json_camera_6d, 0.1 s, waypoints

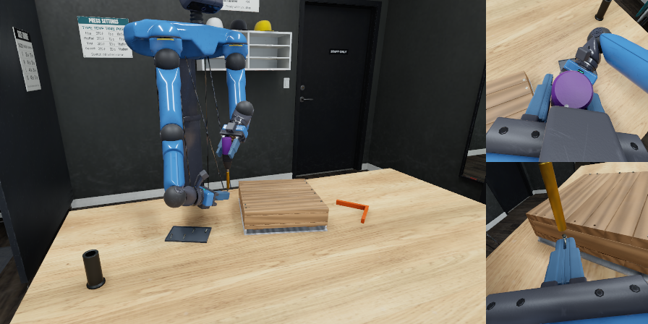R -69 132 1131, 73 6 68, 65 22 -72, 2. L -67 -33 1077, -33 82 -48, -90 -12 42, 41. Base. Camera 1317, -1 -95 -30
{"right": {"position": [-0.069, 0.132, 1.131], "rotation": [0.189, -0.974, -0.124, 0.655, 0.219, -0.723], "gripper": 0.002}, "left": {"position": [-0.067, -0.033, 1.077], "rotation": [-0.285, -0.565, -0.774, -0.901, -0.118, 0.418], "gripper": 0.041}, "base": [0.000, 0.000, 0.000]}

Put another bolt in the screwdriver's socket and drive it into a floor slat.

{"right": {"position": [-0.070, 0.132, 1.131], "rotation": [0.189, -0.974, -0.124, 0.655, 0.219, -0.723], "gripper": 0.003}, "left": {"position": [-0.067, -0.029, 1.077], "rotation": [-0.280, -0.565, -0.776, -0.904, -0.117, 0.412], "gripper": 0.031}, "base": [0.000, 0.000, 0.000]}
